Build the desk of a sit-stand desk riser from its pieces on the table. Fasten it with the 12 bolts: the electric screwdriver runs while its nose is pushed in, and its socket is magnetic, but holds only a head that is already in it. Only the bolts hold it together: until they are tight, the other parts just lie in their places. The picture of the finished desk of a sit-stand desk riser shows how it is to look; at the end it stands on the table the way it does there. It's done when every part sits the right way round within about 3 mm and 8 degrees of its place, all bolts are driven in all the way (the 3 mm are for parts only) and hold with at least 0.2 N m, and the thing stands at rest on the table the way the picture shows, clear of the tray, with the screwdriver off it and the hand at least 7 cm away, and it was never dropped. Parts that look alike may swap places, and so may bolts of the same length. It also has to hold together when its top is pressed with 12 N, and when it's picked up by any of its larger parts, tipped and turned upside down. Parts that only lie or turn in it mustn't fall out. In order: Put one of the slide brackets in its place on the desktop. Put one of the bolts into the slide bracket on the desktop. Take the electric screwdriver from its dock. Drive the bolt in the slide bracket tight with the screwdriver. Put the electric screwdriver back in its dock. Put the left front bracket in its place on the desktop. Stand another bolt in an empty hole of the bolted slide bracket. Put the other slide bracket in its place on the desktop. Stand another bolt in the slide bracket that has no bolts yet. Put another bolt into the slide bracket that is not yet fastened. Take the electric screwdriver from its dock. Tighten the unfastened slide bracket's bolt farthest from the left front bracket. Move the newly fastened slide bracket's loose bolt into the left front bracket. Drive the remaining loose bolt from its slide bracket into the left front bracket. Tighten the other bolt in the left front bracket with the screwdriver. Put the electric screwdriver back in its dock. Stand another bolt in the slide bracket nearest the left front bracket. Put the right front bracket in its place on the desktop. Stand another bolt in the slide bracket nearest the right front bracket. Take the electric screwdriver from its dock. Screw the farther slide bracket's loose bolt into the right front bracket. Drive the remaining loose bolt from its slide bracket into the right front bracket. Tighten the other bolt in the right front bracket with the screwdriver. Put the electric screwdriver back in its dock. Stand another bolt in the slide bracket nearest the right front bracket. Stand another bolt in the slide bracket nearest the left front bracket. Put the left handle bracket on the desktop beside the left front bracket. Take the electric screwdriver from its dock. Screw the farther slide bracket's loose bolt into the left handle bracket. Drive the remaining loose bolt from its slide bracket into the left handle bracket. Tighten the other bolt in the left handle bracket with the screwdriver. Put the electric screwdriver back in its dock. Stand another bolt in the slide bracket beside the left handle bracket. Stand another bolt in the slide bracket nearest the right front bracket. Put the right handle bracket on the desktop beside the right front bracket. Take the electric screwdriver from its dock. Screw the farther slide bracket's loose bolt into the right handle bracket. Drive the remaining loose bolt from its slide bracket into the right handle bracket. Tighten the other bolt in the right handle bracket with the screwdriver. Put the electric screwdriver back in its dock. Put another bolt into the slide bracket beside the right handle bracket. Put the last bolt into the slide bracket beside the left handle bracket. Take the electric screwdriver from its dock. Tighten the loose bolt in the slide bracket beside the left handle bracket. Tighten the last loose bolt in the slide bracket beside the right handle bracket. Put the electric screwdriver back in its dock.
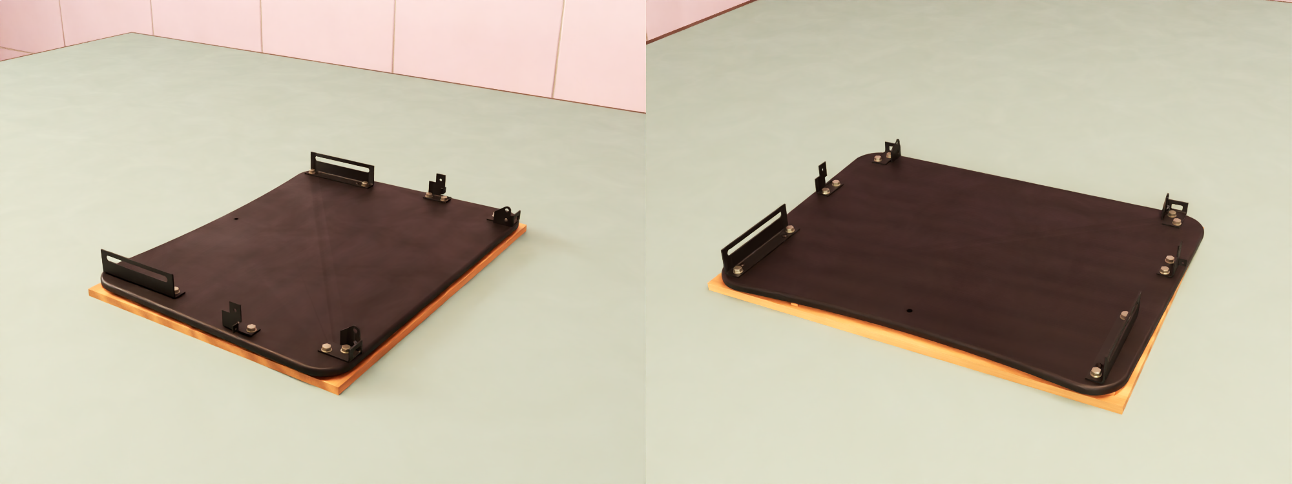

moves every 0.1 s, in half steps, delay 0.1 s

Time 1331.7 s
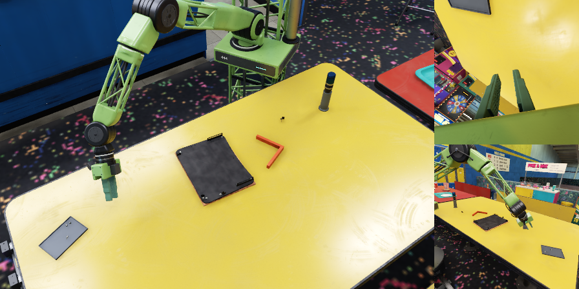C548 R397782434511575435530560574025e441661547

R464510480491530477504
R465512477491528477500
R463514478493528477500
R461514479493528477497
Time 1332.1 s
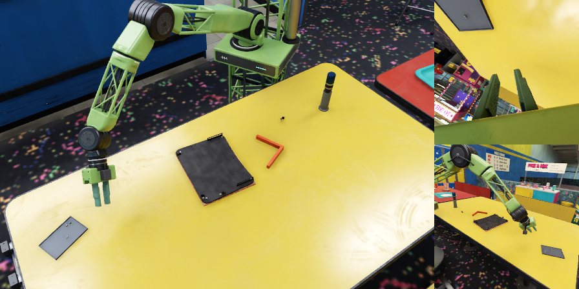C548 R389784429508570429555556562029e436668546

R459514480491528477500
R457516479491528476500
R458518478491528476500
R458518478491526476500
